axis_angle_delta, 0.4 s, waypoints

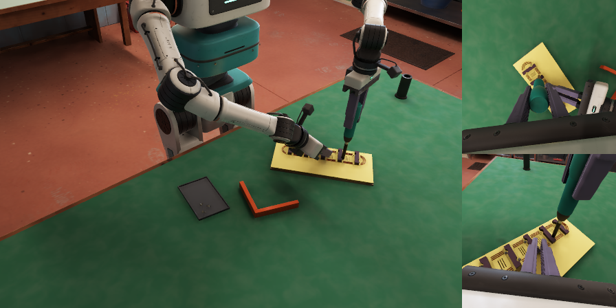R 475 98 42, 7 77 -64, 100 -9 0, 9. L 516 138 165, 0 -1 -100, 17 -98 1, 35. Base. Camera 1063 -785 854, -59 50 -63, 63 77 1

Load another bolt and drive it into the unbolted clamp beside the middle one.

right position: -0.1 -0.1 -0.4; rotation: -0.96 0.22 0.18 0.5; gripper: 0.9
left position: 0.1 0.1 -0.5; rotation: 0.99 -0.08 -0.10 0.1; gripper: 2.4
